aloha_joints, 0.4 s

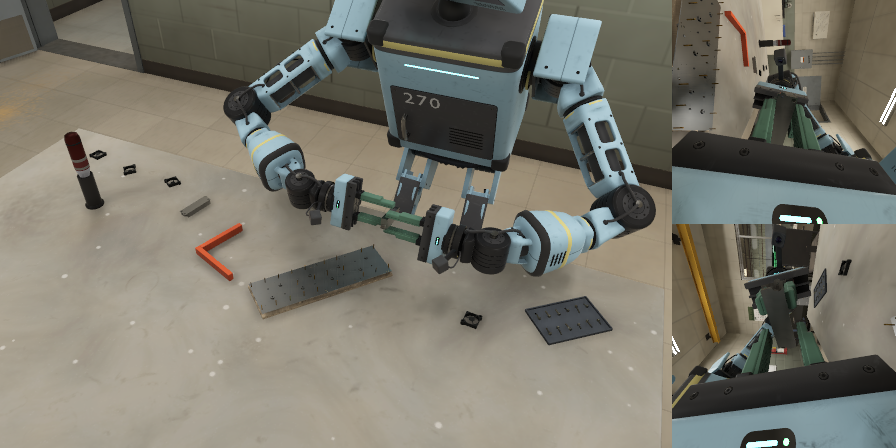R joints 75 46 -75 106 -19 31 -30, 435 -14 158, 1 100 0, 27 -1 -96, 34. L joints 69 39 -62 99 -36 40 -15, 472 9 169, -1 -100 0, -27 0 96, 23. Torso joints 407. Base. Camera 1347 289 921, -70 -32 -64, -42 91 0
[1.212, 0.674, -1.078, 1.720, -0.625, 0.691, -0.260, 0.21, 1.307, 0.795, -1.317, 1.858, -0.335, 0.541, -0.527, 0.31, 0.407, 0.000, 0.000, 0.000]

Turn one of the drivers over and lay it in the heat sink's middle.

[1.212, 0.674, -1.078, 1.720, -0.624, 0.692, -0.260, 0.00, 1.307, 0.795, -1.317, 1.858, -0.335, 0.542, -0.527, 0.00, 0.407, 0.000, 0.000, 0.000]
